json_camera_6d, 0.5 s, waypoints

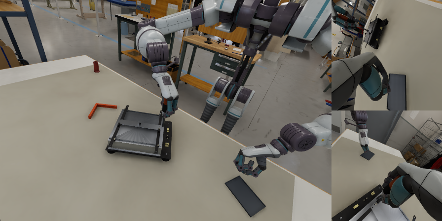R 2 -2 718, -13 77 62, 40 61 -68, 22, tips 21 35 153, 34 76 154, 9 79 154. L 346 279 682, -22 96 18, 92 26 -28, 0, tips 24 -50 133, 28 -65 135, 9 -55 81. Base. Camera 652, 15 -78 -60
{"right": {"position": [0.002, -0.002, 0.718], "rotation": [0.907, -0.159, 0.389, 0.400, 0.612, -0.682], "gripper": 0.022, "thumb": [0.021, 0.035, 0.153], "index": [0.034, 0.076, 0.154], "middle": [0.009, 0.079, 0.154]}, "left": {"position": [0.346, 0.279, 0.682], "rotation": [0.312, -0.103, 0.944, 0.925, 0.261, -0.277], "gripper": 0.000, "thumb": [0.024, -0.050, 0.133], "index": [0.028, -0.065, 0.135], "middle": [0.009, -0.055, 0.081]}, "base": [0.000, 0.000, 0.000]}

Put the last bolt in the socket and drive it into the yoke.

{"right": {"position": [0.095, 0.011, 0.666], "rotation": [0.808, -0.278, 0.519, 0.574, 0.571, -0.587], "gripper": 0.007, "thumb": [0.022, 0.060, 0.145], "index": [0.032, 0.067, 0.151], "middle": [0.008, 0.066, 0.149]}, "left": {"position": [0.342, 0.260, 0.666], "rotation": [0.064, 0.120, 0.991, 0.989, 0.127, -0.079], "gripper": 0.000, "thumb": [0.025, -0.053, 0.132], "index": [0.029, -0.063, 0.133], "middle": [0.009, -0.056, 0.081]}, "base": [0.000, 0.000, 0.000]}
